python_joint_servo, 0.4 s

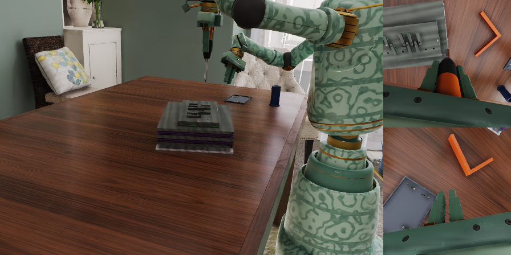R joints 54 34 -40 103 108 -99 -61, 519 -99 100, 6 62 -79, 65 58 50, 9. L joints 111 47 -80 100 148 -133 104, 509 241 270, 0 0 -100, 0 -100 0, 30. Torso joints 240. Base. Camera 107 1447 391, 33 -89 -31, -93 -36 4
right.servo_j([0.945, 0.592, -0.700, 1.794, 1.880, -1.719, -1.073])
right.gripper.move(0.009)
left.servo_j([1.933, 0.823, -1.388, 1.752, 2.581, -2.318, 1.813])
left.gripper.move(0.030)
torso.move(0.240)
base.move(0.000, 0.000, 0.000)

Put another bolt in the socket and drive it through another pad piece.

right.servo_j([1.064, 0.651, -0.855, 1.836, 1.904, -1.987, -1.228])
left.servo_j([1.944, 1.081, -1.387, 1.810, 2.624, -2.384, 1.658])
left.gripper.move(0.000)
